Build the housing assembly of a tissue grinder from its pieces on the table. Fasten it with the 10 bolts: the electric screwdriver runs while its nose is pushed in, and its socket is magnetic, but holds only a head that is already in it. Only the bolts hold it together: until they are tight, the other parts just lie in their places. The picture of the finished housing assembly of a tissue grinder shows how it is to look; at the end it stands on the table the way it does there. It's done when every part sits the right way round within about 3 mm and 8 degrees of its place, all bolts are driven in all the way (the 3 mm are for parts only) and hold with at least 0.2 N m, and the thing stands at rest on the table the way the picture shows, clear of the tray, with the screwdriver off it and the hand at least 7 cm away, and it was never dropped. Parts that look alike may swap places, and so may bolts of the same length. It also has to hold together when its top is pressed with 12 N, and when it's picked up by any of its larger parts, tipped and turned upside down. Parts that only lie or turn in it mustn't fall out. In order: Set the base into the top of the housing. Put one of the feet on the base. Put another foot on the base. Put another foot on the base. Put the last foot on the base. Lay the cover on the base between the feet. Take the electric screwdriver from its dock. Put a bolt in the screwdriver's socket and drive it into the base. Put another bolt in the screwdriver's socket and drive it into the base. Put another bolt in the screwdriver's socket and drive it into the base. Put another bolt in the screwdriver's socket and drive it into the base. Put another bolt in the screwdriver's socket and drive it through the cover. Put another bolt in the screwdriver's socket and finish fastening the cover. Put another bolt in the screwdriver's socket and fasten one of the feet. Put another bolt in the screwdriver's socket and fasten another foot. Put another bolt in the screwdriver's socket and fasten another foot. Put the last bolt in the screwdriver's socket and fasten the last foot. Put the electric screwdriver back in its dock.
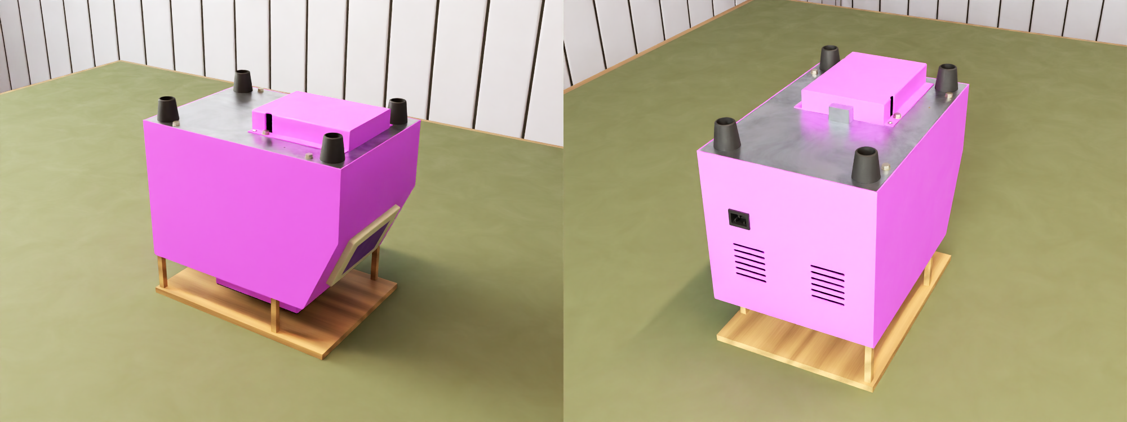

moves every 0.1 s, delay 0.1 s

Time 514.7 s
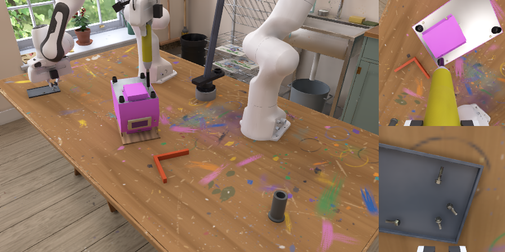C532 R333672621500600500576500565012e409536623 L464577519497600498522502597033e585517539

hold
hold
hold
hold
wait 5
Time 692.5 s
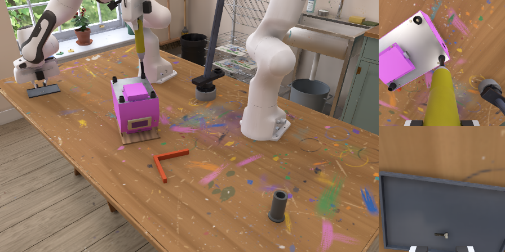C532 R318672618500600499580500560025e408548609 L452583558502600500522500598033e569515536

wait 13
L500500500
hold
L500498500
L499497500
L499496500
hold
hold
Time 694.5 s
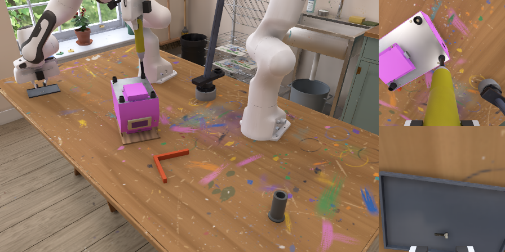C532 R318672618500600499580500560025e408548609 L452582558502600500522500598033e569515536

hold
hold
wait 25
L500500500
hold
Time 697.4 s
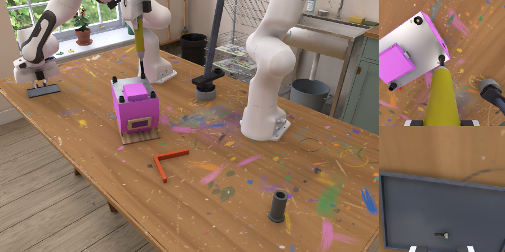C532 R318672618500600499580500560025e408548609 L452582558502600500522500598033e569515536

L500501500
L500501500
L500502500
L500502500
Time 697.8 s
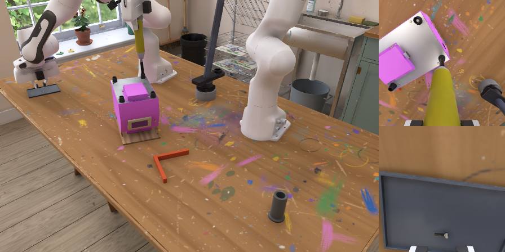C532 R318672618500600499580500560025e408548609 L452583558502600500522500598033e569515536

hold
hold
hold
hold
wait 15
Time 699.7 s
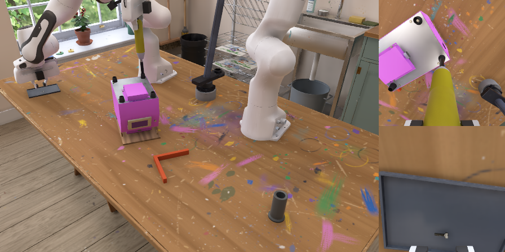C532 R318672618500600499580500560025e408548609 L452583558502600500522500598033e569515536

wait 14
R500500500500500500497
R500500500500504500496 L500502500
R500500500500510500508 L500503500
R500500499500521500508
R500500498500532500508e505507490 L501504500
R500500497500541500500 L501504500
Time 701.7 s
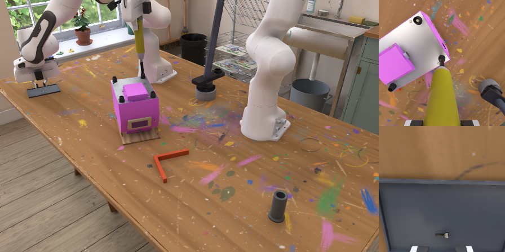C532 R318672618500600499589500545023e409549608 L452583558502600500522500598033e569515536

R499500497500546500497 L501504500
R499500498500549500500e507510487
R500501497500550500497
R500501497500547500500 L500504501
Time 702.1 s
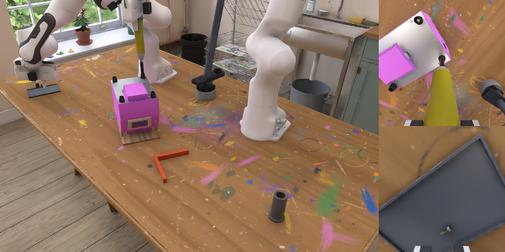C532 R317672617500600499598500479018e412552603 L452584558501600499522501598033e569515537

R499500499500542500497e505509491
R500500498500531500500
R500501499500520500500 L501505500
R500500500500510500500
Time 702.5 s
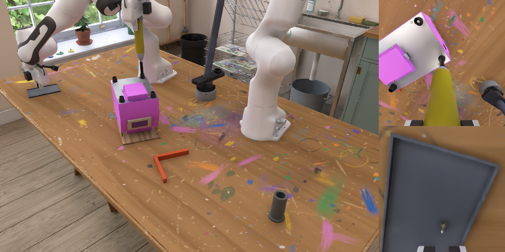C532 R317672616499600499567500426012e414556599 L452584558500600499522501598033e569515537

hold
hold
R500500500500500500503
hold
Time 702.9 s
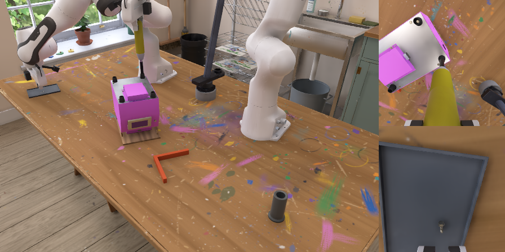C532 R317672616499600499560500420012e414556598 L452584558500600500522500598033e569515536

L502505501
R500500500500499500497
hold
hold
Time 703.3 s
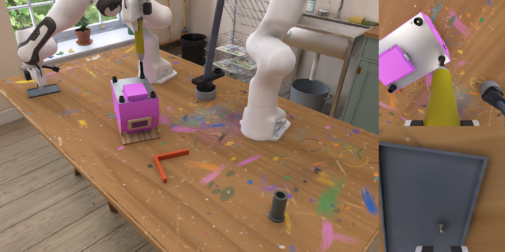C532 R317672616499600499560500420012e414556598 L452584558500600499522501598033e570515537

hold
hold
hold
R500500500500500500503 L501505500
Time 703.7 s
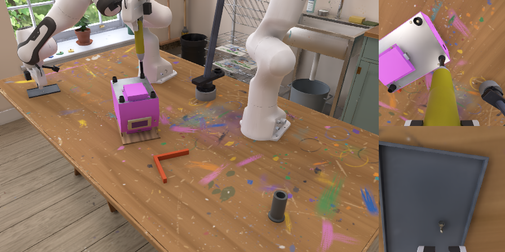C532 R317672616499600499560500420012e414556598 L452584558500600500522500598033e570515537

L501505499
L501505499
R500500500500500500497
hold
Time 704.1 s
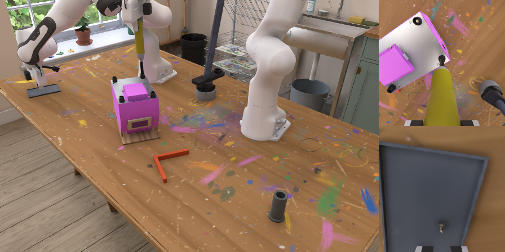C532 R317672616499600499560500420015e414556598 L452584558501600500522500598033e569515536

L502505500
hold
hold
L500506500
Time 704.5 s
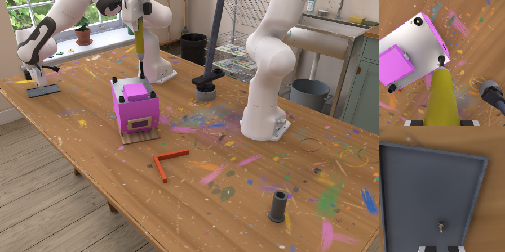C532 R317672616499600499560500420010e414556598 L452584558500600500522500598033e570515537

L500506500
L501507500
L501507500
hold
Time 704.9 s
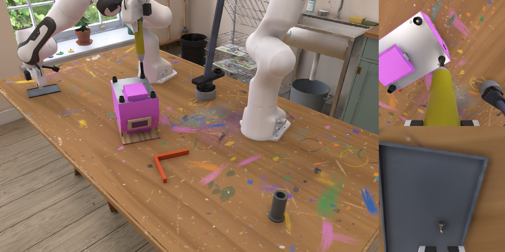C532 R317672616499600499560500420010e414556598 L452585558501600500522500598033e569515536

hold
hold
L501506500
hold
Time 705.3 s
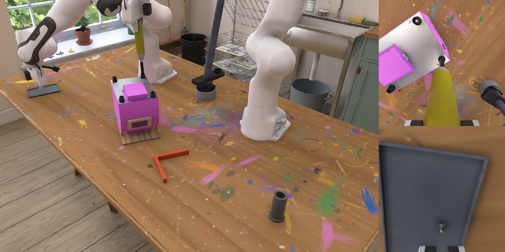C532 R317672616499600499560500420010e414556598 L452585558501600500522499598033e569515536

hold
hold
hold
hold
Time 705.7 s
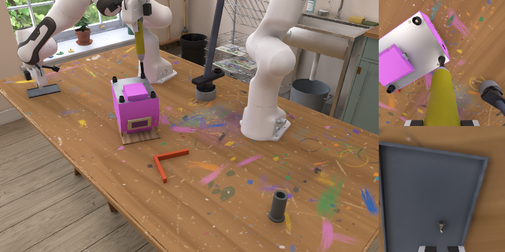C532 R317672616499600499560500420010e414556598 L452585558501600500522500598033e569515536

hold
hold
hold
hold
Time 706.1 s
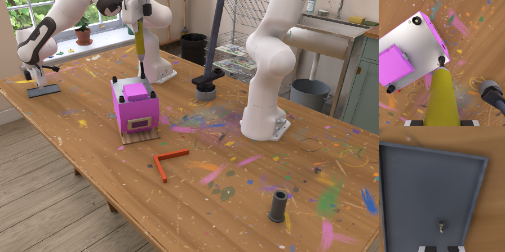C532 R317672616499600499560500420010e414556598 L452585558501600500522500598033e569515536

hold
hold
hold
hold
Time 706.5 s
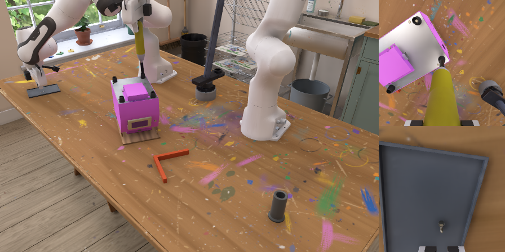C532 R317672616499600499560500420010e414556598 L452585558501600500522500598033e569515536

hold
hold
hold
hold
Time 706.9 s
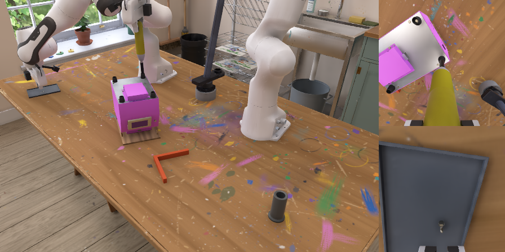C532 R317672616499600499560500420010e414556598 L452585558501600500522500598033e569515536

L501505499
hold
hold
L501504499
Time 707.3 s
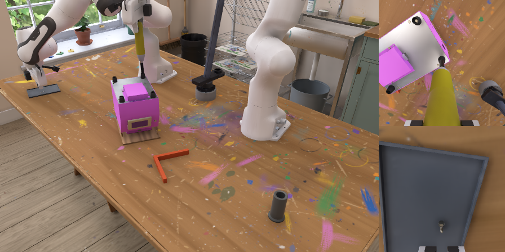C532 R317672616499600499560500420010e414556598 L452585558501600500522499598033e569515536

hold
hold
L501505500
hold
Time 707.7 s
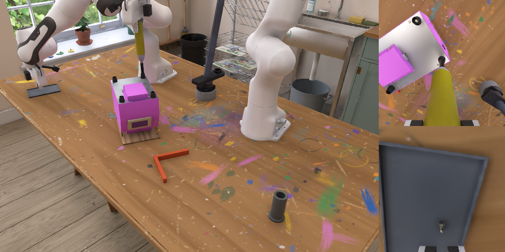C532 R317672616499600499560500420010e414556598 L452585558501600501522499598033e569515536

hold
hold
hold
hold
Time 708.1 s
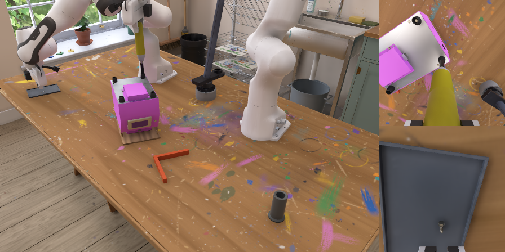C532 R317672616499600499560500420010e414556598 L453586558501600500522499598033e569515536

hold
hold
hold
hold
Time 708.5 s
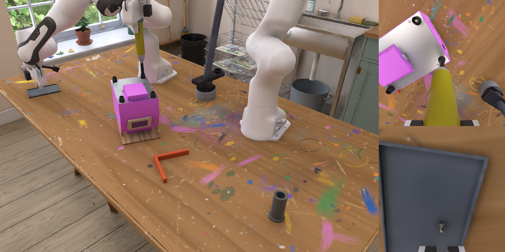C532 R317672616499600499560500420010e414556598 L453586558501600500522499598033e569515537

hold
hold
hold
hold
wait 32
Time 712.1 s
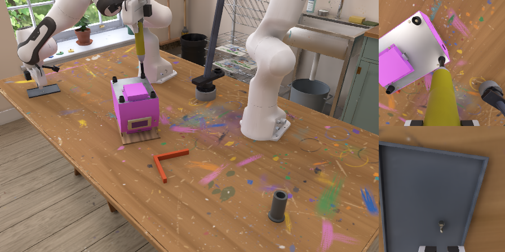C532 R317672616499600499560500420010e414556598 L453586558501600500522499598033e569515536

hold
hold
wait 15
R500503500 L501503499
R500507500500498500500 L500500499
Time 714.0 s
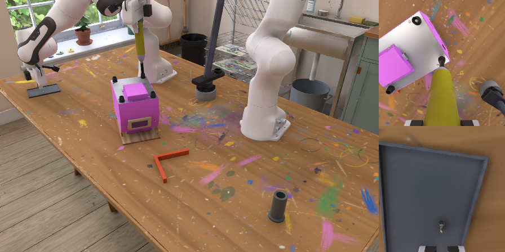C532 R317672616499600499560500420010e414556598 L453586558501600500522499598033e569515536

R500511499500497499500 L500496499
R499513499 L500490500
R499512500500498500500 L500483499499501500500
R499507500 L498478498499502500500
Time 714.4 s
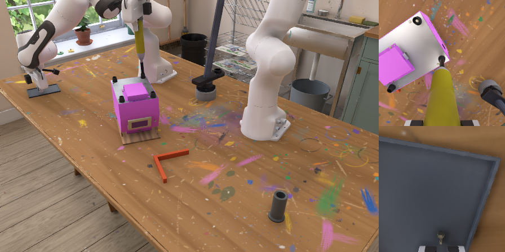C532 R317677616500600499562499422010e412559598 L452583558501600500522499598033e569515536

R500504499 L493481494500504500500
R500503500 L485486489500508500500
R500503500 L476489481500513499500
L467490474500518500500
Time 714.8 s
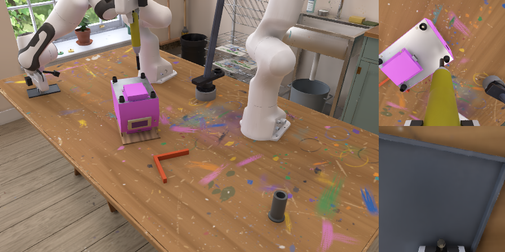C532 R317679615500600499563499423010e411560598 L448576555501600500531500595033e567515536

L461490469501521500500
L458489468500522500500
L457489468500522500500
L457489469500522501500
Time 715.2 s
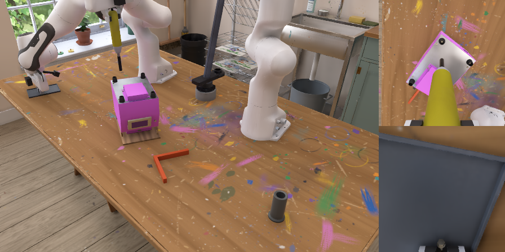C532 R317679615500600499563500423010e411560598 L431571542502600500560499580033e552517531

L457491468500522501500
L457492469500522501500
L459492470500521500500
L463492473500519500500
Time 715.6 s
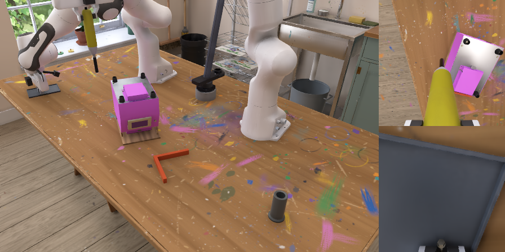C532 R317679615500600499563500423010e411560598 L413568528502600500583499555033e534524525

L471493479500515501500
L481495486500510501500
L489497492500505501500
hold
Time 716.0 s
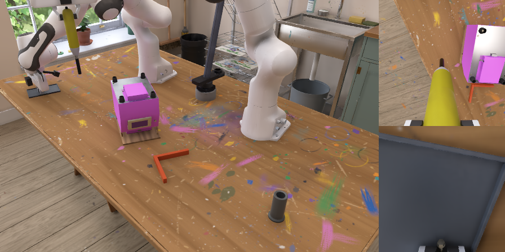C532 R317679615500600499563500423009e411560598 L402565520501600500593499537033e519534521

hold
hold
L500498500
hold
hold
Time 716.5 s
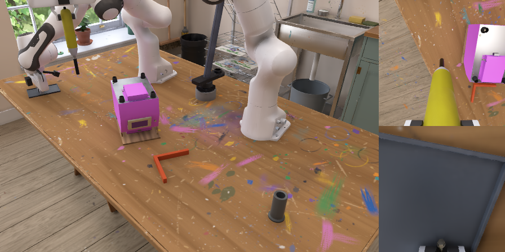C532 R317679615500600499563500423010e411560598 L401565520501600500593499537033e518535521

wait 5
R500501500500500500497
hold
hold
R500501500500500500497
Re502503497
hold
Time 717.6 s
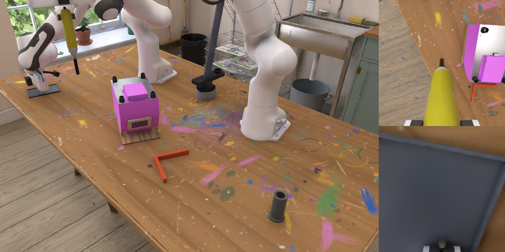C532 R317679615500600499563500423002e411560598 L401565520501600500593499537033e518535521

hold
hold
R500501500500500500508
hold
hold
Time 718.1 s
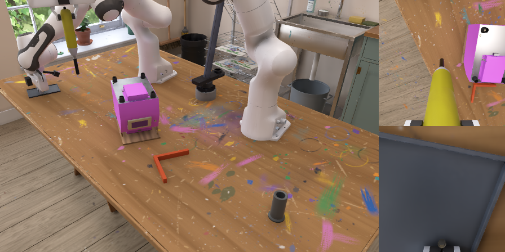C532 R317679615500600499563500423002e412561597 L401565520501600500593499537033e518535521

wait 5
R501500500
R500496500
R500490500
R501482499499501500500
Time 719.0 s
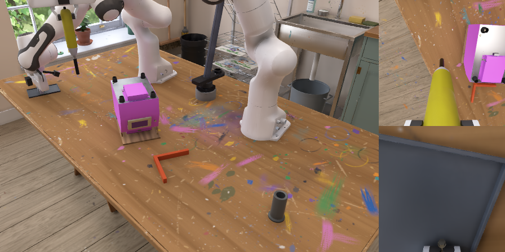C532 R317679615500600499563500423002e412561597 L401565520501600500593499537033e518535521

R504477496498502499500
R509475490496506497500
R517476480494510495500
R525478470491514492500e518478507
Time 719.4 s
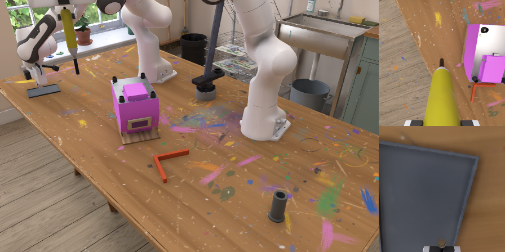C532 R319670614501600496560496420002e415554600 L401565520501600500593499537033e518535521

R532481464489517490500
R536483460488520487500
R537483458488520486500e515478514
R537483457488519485500
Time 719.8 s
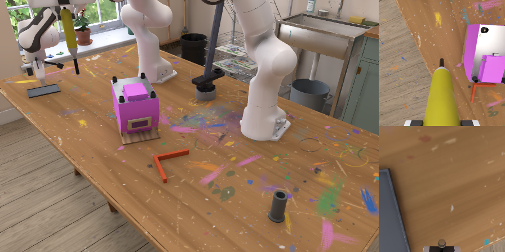C532 R331661599511597479536476410002e423543604 L401565520501600500593499537033e518535521

R537482457489519484500
R536483459490518482500e510484514
R536484459490517481500
R536484459490517481500
